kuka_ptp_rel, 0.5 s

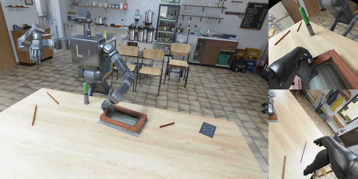R joints 88 54 -52 124 -98 93 -138, 400 -173 388, 0 0 -100, 91 42 0, 96, tips 15 -12 123, 21 106 124, 4 106 125, -13 107 122, -28 104 102. L joints 41 46 -34 65 89 -106 -88, 401 367 52, -26 7 -96, 19 98 2, 4, tips 17 -34 106, 18 -60 108, 6 -45 63, -10 -42 56, -22 -42 51. Torso joints 311. Base. Camera 1384 745 779, -87 -17 -45, -23 97 7

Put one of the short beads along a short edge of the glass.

L: PTP_REL {A1 0.18, A2 -0.46, A3 -0.33, A4 -0.86, A5 -0.41, A6 0.06, A7 -0.31}
L: GRIP(0.0)
